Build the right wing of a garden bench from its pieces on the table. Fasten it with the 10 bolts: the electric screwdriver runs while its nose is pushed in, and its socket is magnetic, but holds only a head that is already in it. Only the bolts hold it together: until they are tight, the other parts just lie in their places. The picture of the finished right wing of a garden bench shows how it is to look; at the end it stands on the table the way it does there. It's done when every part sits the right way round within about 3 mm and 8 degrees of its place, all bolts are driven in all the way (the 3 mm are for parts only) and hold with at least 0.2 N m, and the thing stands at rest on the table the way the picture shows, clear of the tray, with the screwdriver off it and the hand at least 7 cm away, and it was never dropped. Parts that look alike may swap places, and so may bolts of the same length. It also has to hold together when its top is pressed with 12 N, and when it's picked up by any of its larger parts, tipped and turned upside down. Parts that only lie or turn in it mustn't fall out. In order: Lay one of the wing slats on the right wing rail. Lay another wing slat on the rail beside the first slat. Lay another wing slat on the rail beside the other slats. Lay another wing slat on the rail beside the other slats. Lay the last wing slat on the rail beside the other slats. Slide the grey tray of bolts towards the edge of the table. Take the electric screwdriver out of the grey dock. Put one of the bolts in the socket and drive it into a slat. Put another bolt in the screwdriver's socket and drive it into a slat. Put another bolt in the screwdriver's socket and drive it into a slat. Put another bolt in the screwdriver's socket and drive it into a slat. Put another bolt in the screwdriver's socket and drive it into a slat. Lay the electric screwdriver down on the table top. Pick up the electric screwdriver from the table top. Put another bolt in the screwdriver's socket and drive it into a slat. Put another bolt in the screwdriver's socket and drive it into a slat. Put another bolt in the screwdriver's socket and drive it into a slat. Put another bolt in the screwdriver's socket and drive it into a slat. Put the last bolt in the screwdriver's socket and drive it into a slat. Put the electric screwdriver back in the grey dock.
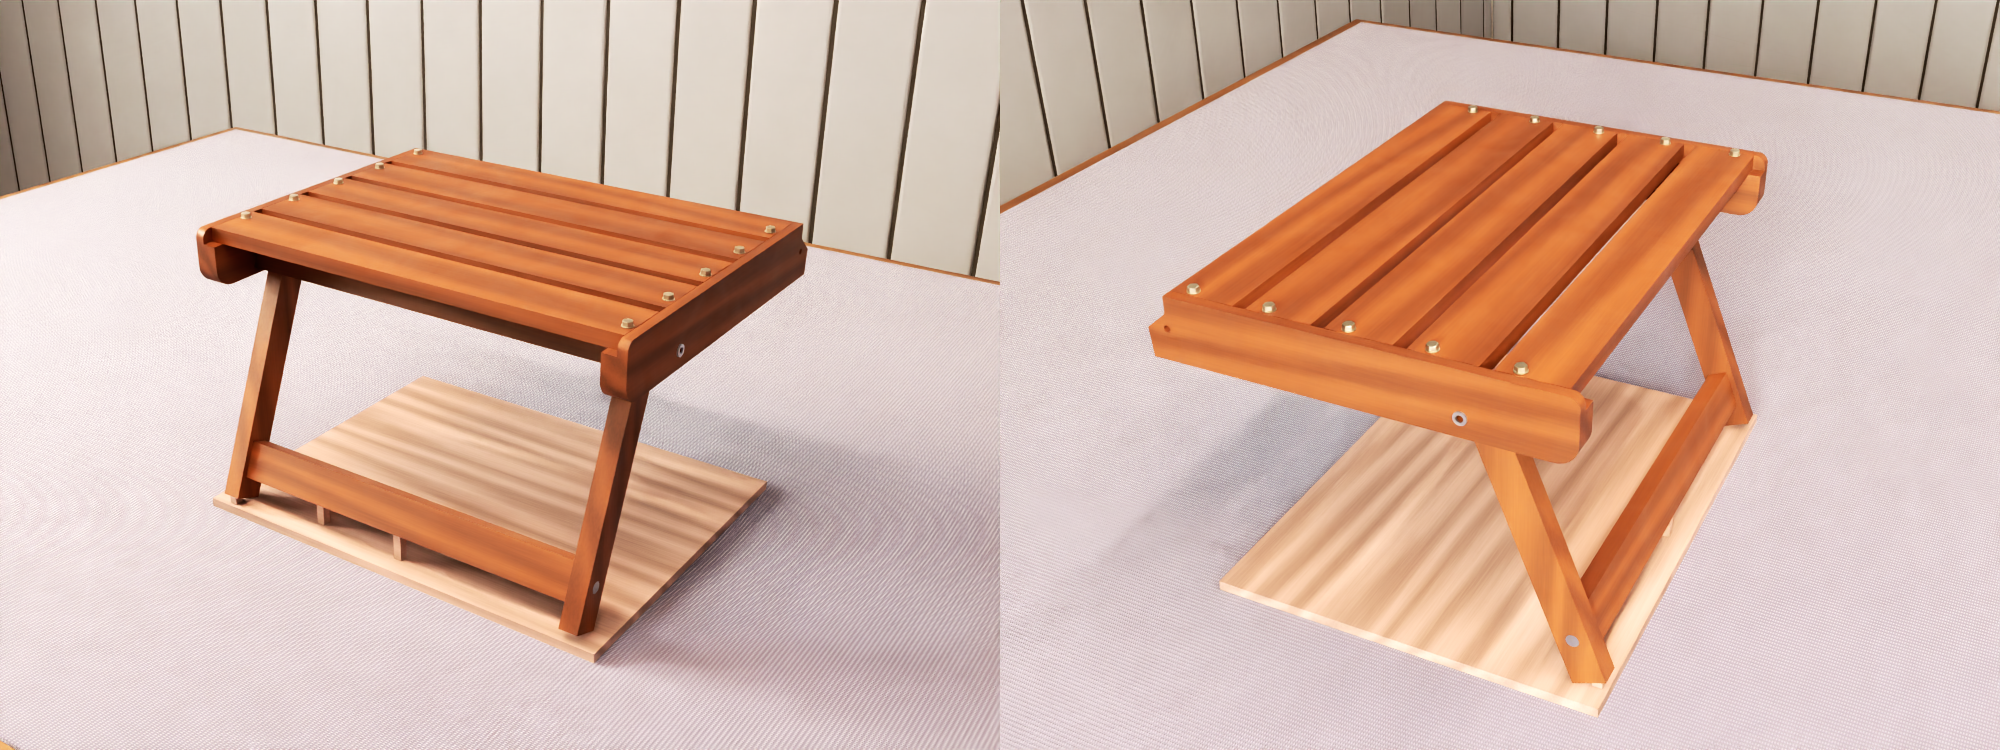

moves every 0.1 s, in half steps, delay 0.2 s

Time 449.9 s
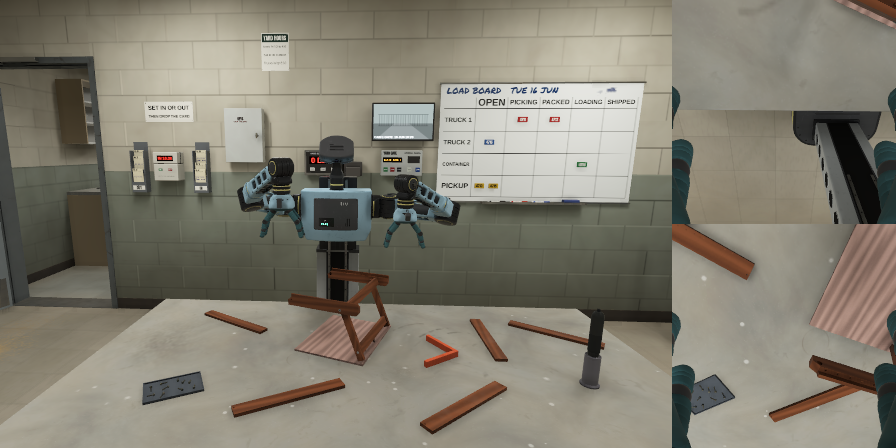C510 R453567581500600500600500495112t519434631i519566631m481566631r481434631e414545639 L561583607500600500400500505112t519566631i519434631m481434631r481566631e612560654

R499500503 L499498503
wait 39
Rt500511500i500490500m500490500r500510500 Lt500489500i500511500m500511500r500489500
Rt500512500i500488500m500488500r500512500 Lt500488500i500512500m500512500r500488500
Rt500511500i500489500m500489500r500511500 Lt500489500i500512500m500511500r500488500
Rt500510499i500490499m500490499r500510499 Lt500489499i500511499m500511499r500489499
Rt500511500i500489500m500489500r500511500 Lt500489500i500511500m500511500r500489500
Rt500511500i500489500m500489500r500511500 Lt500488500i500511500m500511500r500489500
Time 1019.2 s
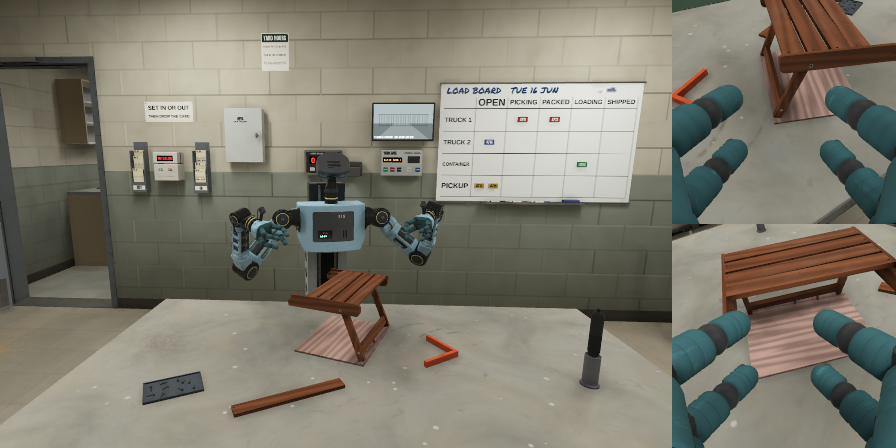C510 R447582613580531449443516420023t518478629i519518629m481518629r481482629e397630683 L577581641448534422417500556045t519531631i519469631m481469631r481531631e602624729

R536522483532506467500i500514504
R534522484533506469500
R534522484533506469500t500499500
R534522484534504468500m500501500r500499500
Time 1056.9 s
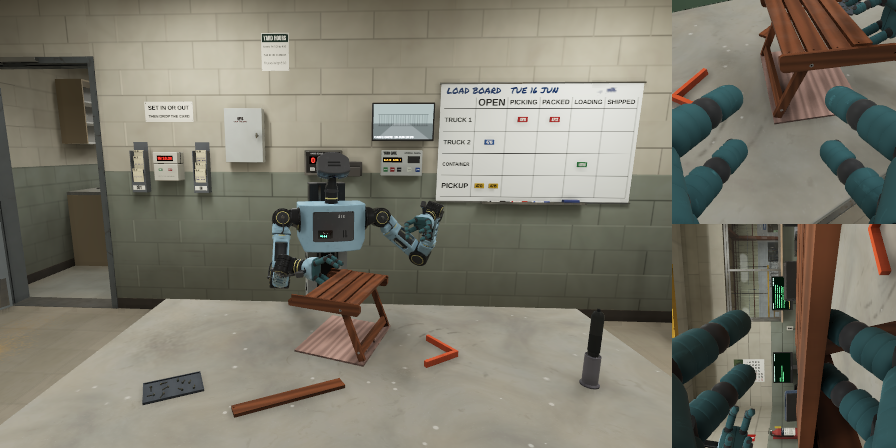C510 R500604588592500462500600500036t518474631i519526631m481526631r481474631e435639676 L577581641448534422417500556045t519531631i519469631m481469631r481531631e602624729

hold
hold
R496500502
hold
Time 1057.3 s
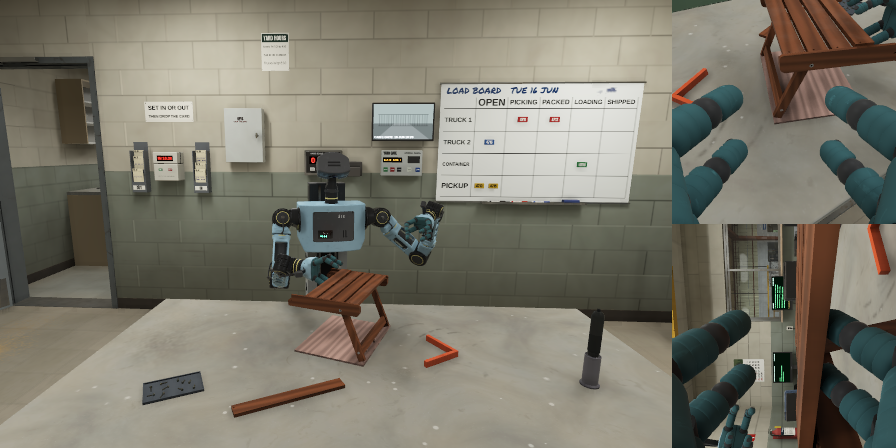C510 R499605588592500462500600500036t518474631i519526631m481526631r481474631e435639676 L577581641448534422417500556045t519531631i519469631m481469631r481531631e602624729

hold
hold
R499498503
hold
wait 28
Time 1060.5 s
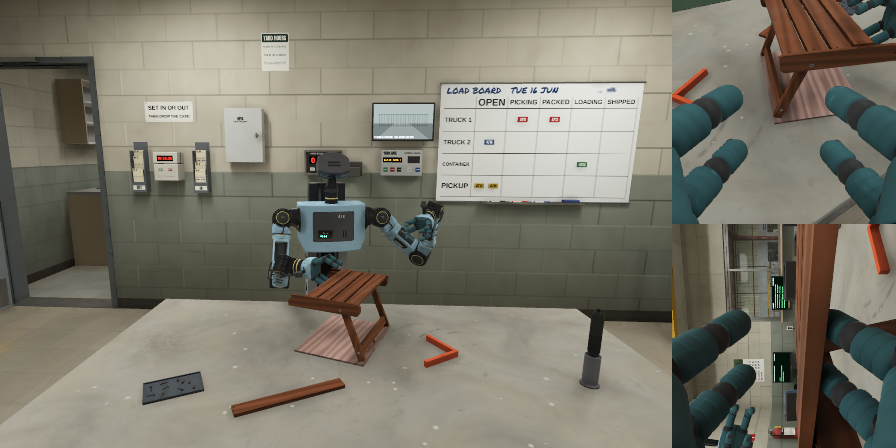C510 R499605588592500462500600500036t518474631i519526631m481526631r481474631e435639676 L577581641448534422417500556045t519531631i519469631m481469631r481531631e602624729

hold
hold
hold
hold
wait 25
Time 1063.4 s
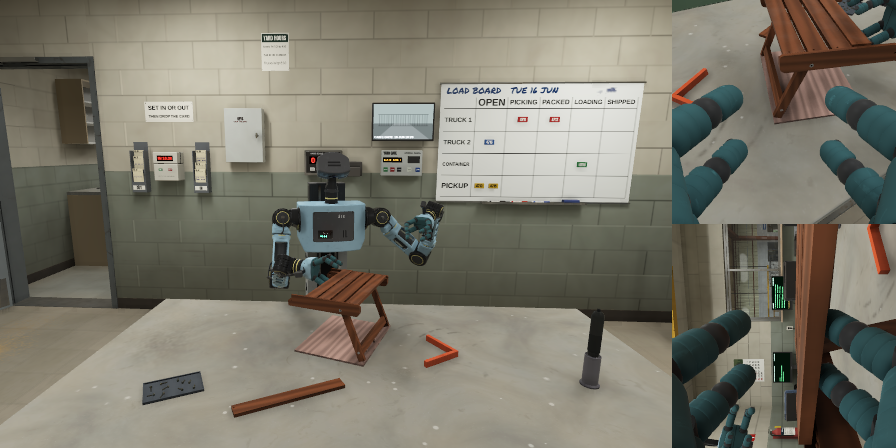C510 R499605588592500462500600500036t518474631i519526631m481526631r481474631e435639676 L577581641448534422417500556045t519531631i519469631m481469631r481531631e602624729

hold
hold
hold
R496498502
hold
hold
R497498503
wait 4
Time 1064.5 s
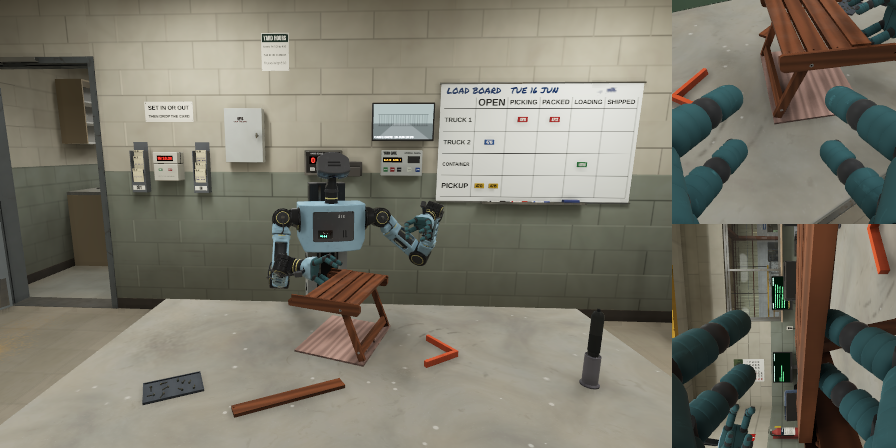C510 R499604588592500462500600500036t518474631i519526631m481526631r481474631e435639676 L577581641448534422417500556045t519531631i519469631m481469631r481531631e602624729

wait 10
R498500501
hold
hold
R498500501
hold
R497500503
hold
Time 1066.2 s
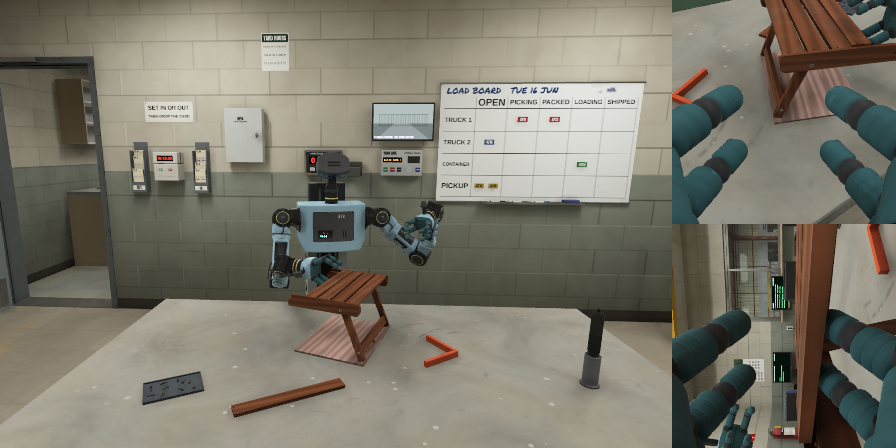C510 R499605588592500462500600500036t518474631i519526631m481526631r481474631e435639676 L577581641448534422417500556045t519531631i519469631m481469631r481531631e602624729

hold
hold
hold
hold
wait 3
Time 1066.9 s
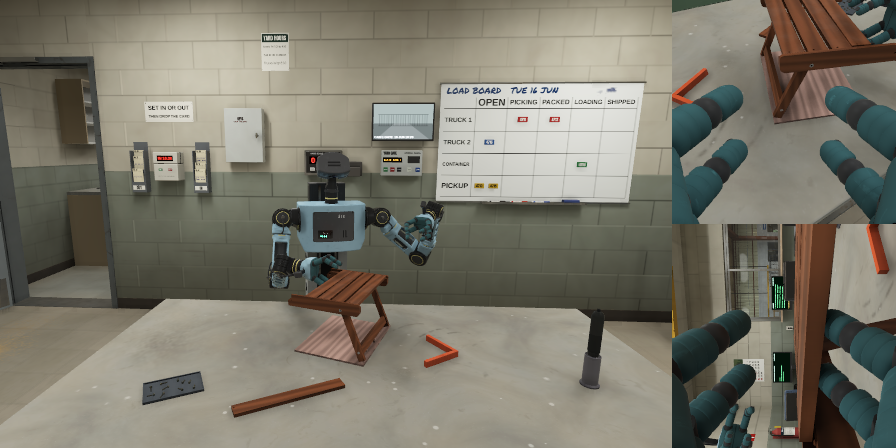C510 R499605588592500462500600500036t518474631i519526631m481526631r481474631e435639677 L577581641448534422417500556045t519531631i519469631m481469631r481531631e602624729

hold
hold
hold
hold
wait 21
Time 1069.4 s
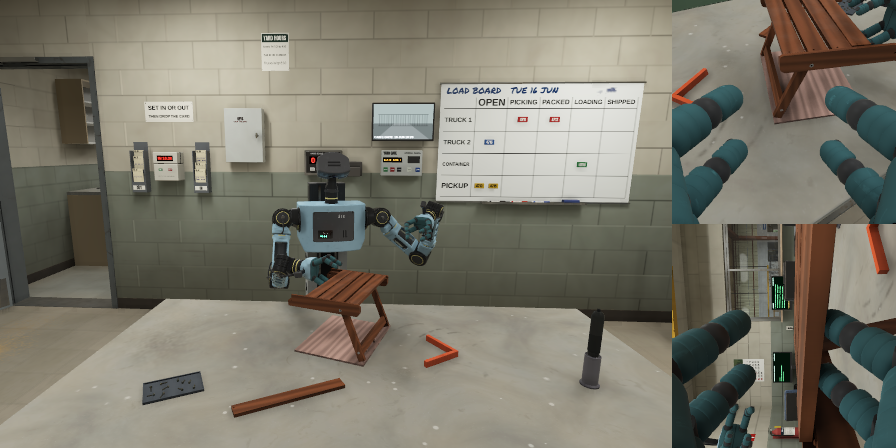C510 R499605588592500462500600500036t518474631i519526631m481526631r481474631e435639677 L577581641448534422417500556045t519531631i519469631m481469631r481531631e602624729

hold
hold
hold
hold
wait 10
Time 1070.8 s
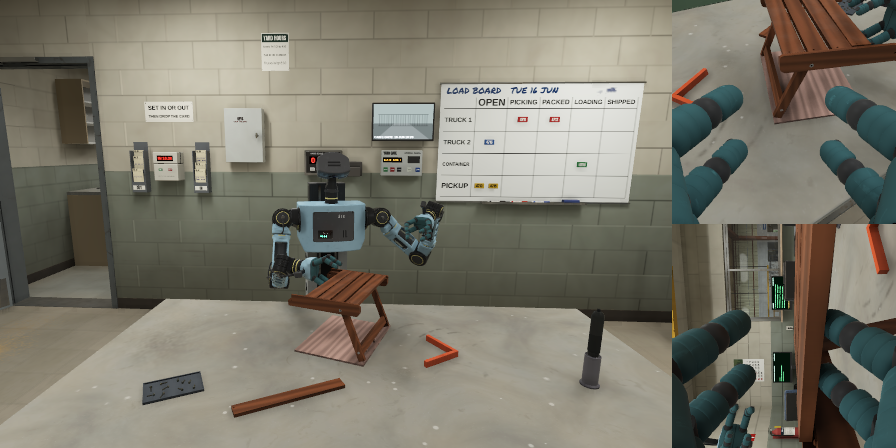C510 R499605588592500462500600500036t518474631i519526631m481526631r481474631e435639677 L577581641448534422417500556045t519531631i519469631m481469631r481531631e602624729

hold
hold
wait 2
R498500501
R498504501
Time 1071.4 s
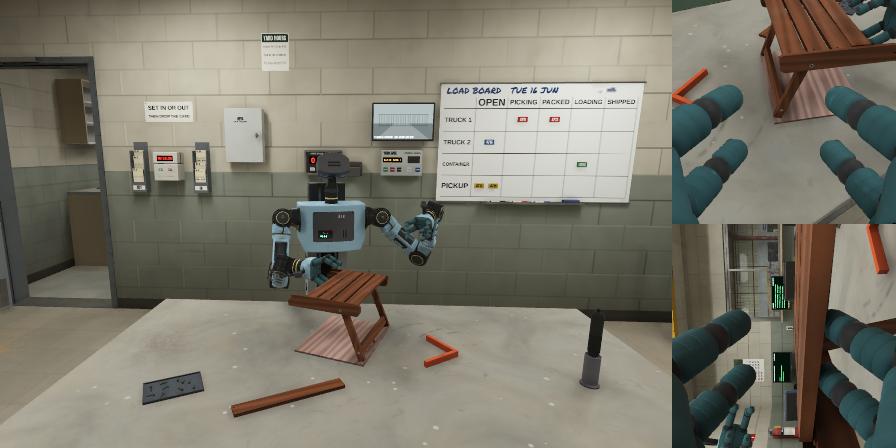C510 R499605588592500462500600500036t518474631i519526631m481526631r481474631e435639677 L577581641448534422417500556045t519531631i519469631m481469631r481531631e602624729

R500506500
R502508499
R506506498
R508502499
R508498499
